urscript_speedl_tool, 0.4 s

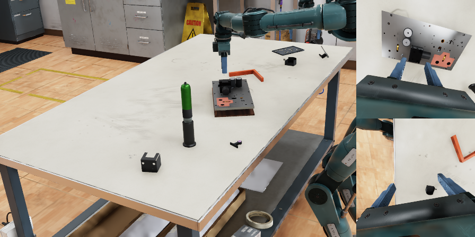R 541 585 2066, -1 100 0, -98 -1 20, 110. L 150 635 1838, 0 100 0, -3 0 -100, 49. Base. Camera 776, -3 42 91, 100 7 0

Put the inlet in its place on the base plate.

speedl(in_tool([0.000, 0.000, 0.000, 0.00, 0.00, 0.00]), a=5) # right
rq_move(0) # right
speedl(in_tool([-0.001, 0.001, -0.025, 0.00, 0.00, 0.00]), a=5) # left
rq_move(142) # left
set_base([0.000, 0.000, 0.000])
